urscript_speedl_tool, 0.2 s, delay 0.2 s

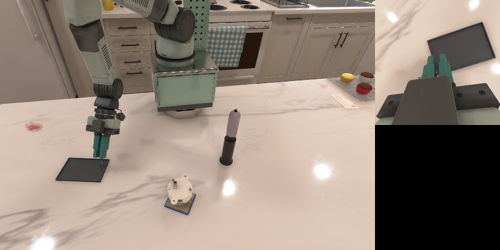R -282 537 493, -13 79 -60, -98 -2 18, 11. Camera 596, 1 63 77, 100 -2 0

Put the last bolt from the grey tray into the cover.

speedl(in_tool([-0.015, -0.001, 0.017, 0.00, 0.02, 0.03]), a=5)
rq_move(225)
